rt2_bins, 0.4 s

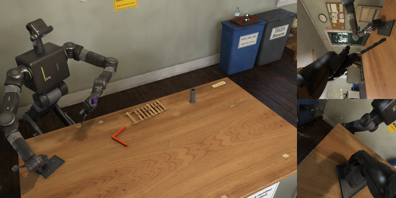R 417 -449 766, -7 6 -100, -79 60 9, 0, tips 17 40 107, 19 53 109, 6 43 74, -10 41 66, -22 39 59. L 581 -118 1026, 71 -44 -55, 28 89 -35, 0, tips 64 -96 79, 21 -29 72, 5 -27 62, -11 -25 57, -29 -45 74. Base. Camera 1569 -866 2001, -49 64 -59, 81 58 -5

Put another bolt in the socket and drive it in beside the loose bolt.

0 129 128 140 128 128 128 255 128 131 128 129 127 128 128 128 125 129 128 126 128 128 126 128 128 128 128 128 128 255 128 128 128 128 128 128 128 128 128 128 128 128 128 128 128 128 128 128
